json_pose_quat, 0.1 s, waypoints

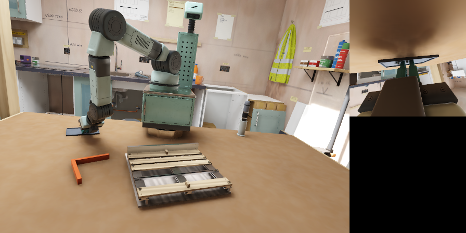R 113 -392 781, -58 -50 -64, 66 -75 0, 11. Camera 1062 -43 1160, -96 8 -27, 5 99 11
{"arm": {"position": [0.113, -0.392, 0.781], "rotation": [0.148, 0.848, 0.320, -0.396], "gripper": 0.011}}

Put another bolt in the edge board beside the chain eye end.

{"arm": {"position": [0.113, -0.392, 0.780], "rotation": [0.151, 0.847, 0.318, -0.398], "gripper": 0.000}}
